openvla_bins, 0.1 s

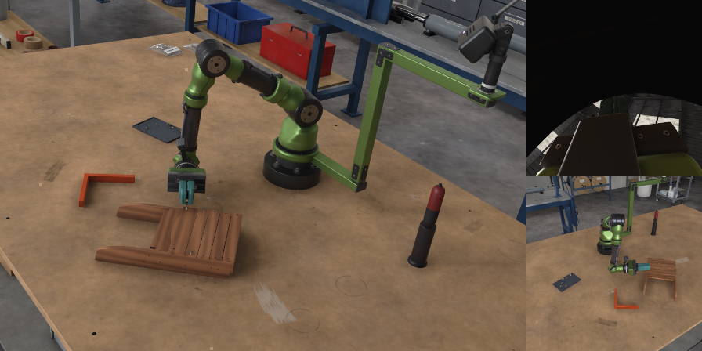R -183 52 1548, 12 42 -90, 99 5 15, 6. Camera 1696, 11 -85 -51

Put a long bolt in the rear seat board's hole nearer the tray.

128 129 128 128 128 128 1
